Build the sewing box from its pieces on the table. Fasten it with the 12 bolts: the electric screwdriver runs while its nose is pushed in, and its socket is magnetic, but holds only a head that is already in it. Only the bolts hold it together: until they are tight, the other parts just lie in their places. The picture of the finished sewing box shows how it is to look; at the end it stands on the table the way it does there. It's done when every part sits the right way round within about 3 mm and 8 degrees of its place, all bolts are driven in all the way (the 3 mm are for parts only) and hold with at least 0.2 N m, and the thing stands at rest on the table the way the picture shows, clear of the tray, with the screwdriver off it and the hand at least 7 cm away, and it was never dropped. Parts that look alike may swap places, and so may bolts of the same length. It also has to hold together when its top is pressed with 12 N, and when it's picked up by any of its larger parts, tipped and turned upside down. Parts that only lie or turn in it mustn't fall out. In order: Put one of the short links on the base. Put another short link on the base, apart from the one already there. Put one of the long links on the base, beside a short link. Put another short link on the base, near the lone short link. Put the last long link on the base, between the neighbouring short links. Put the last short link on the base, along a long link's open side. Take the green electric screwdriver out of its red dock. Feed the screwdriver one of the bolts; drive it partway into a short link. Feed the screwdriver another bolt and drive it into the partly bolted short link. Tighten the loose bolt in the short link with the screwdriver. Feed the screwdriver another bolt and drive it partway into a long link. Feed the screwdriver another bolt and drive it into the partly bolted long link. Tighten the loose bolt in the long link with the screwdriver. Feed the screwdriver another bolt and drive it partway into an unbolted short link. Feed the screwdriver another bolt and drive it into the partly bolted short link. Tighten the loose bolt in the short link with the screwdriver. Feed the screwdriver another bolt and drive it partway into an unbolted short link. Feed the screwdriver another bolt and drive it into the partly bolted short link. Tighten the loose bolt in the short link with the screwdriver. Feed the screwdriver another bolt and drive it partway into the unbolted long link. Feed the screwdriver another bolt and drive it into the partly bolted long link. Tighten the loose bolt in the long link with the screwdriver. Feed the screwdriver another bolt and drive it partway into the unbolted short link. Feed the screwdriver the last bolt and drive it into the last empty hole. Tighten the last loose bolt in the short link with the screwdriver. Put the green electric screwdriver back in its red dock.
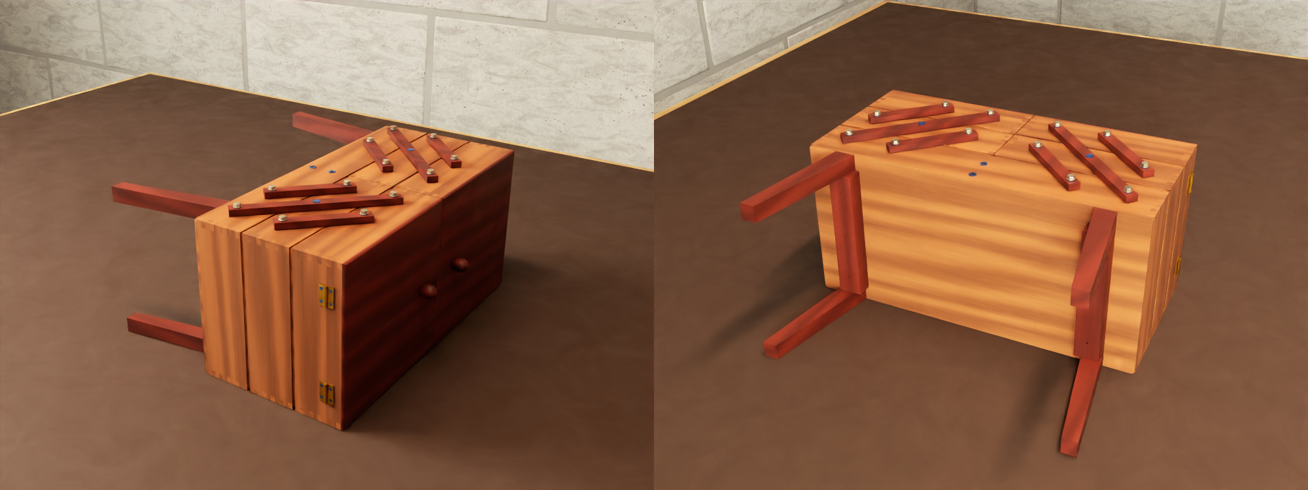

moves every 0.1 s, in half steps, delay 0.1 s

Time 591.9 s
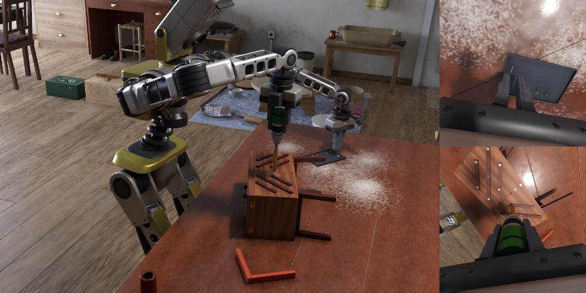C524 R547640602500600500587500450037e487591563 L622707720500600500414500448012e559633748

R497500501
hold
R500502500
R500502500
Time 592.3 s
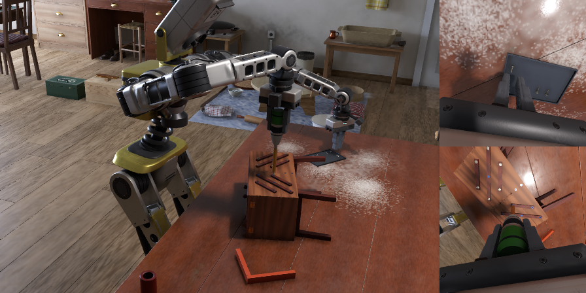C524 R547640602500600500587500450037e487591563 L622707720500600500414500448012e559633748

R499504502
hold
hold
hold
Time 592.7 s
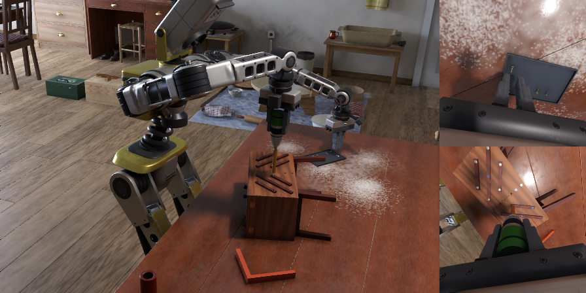C524 R547641603500600500587500450037e487592563 L622707720500600500414500448012e559633748

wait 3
R500498500
hold
hold
R500500500
R498502499
R498502499
R500502500
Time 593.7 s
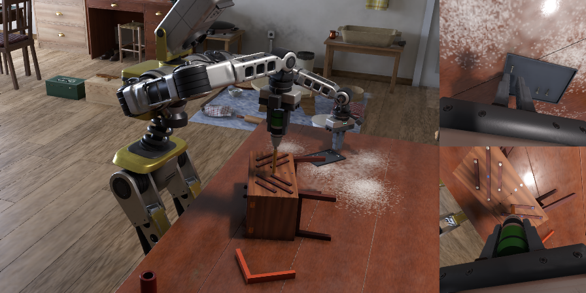C524 R546642603500600500587500450037e487592562 L622707720500600500414500448012e559633748

hold
R502502501
hold
R500502500
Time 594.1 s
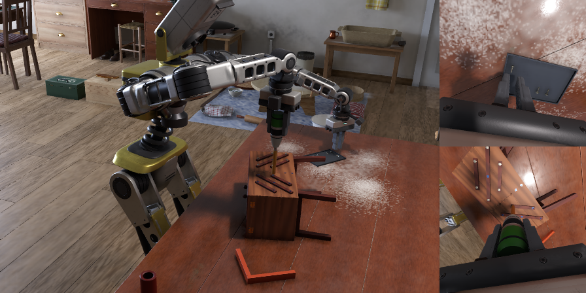C524 R547642603500600500587501450037e487592562 L622707720500600500414500448012e559633748

R501502498
hold
hold
hold
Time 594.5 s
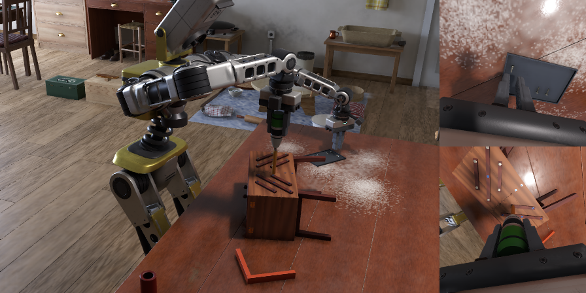C524 R547642603499600501587501450037e487592562 L622707720500600500414500448012e559633748

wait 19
R500504500 L500502500500498500497
R502508501 L500508500500498500506
R502510501 L501516498
R502510501 L503524499500498500500
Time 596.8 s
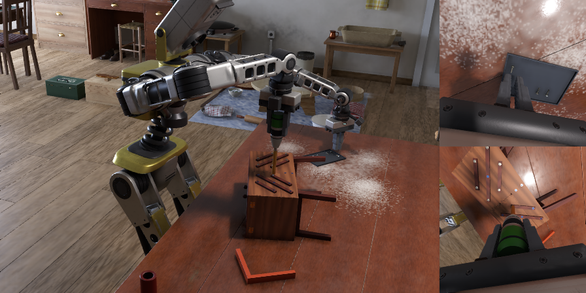C524 R547643603499600500587501450037e487592562 L622709720500600500415500448008e559633748

R502510501 L503526499
L501522498500498500500
L501518498
L500512500
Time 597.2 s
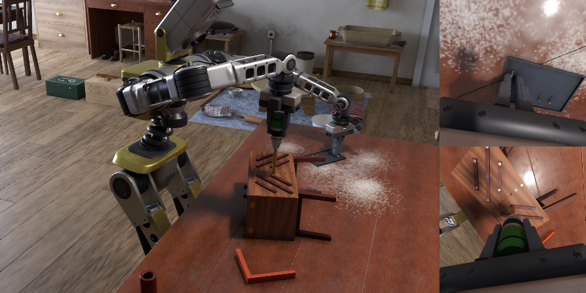C524 R547643603499600500587501450037e487593563 L623713720500600500416500446008e560635746

L499506502
L499504502
L502506501
hold
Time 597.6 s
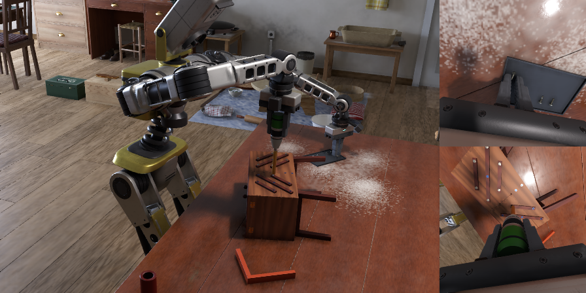C524 R547643603499600500587501450037e487593563 L623715720500600500416500446008e560636746

L500502500
hold
hold
hold
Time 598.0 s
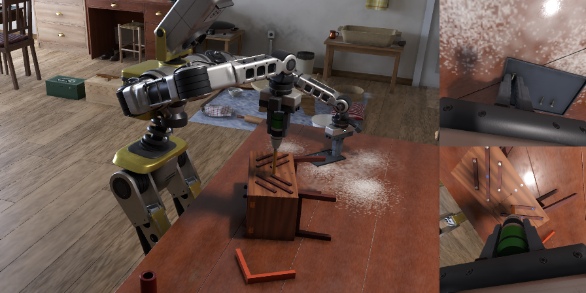C524 R547643603499600500587501450037e487593563 L623715720500600500416500446008e560636746

hold
hold
hold
hold
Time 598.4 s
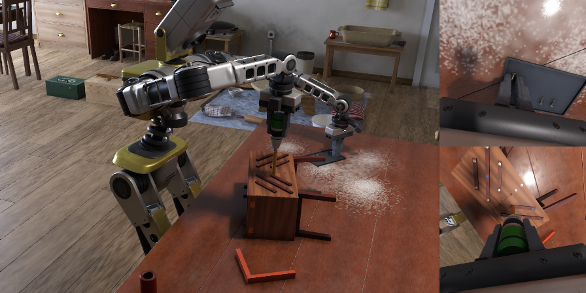C524 R547643603499600500587501450037e487593563 L623715720500600500416500446008e560636746

hold
hold
hold
L500500500500500500492
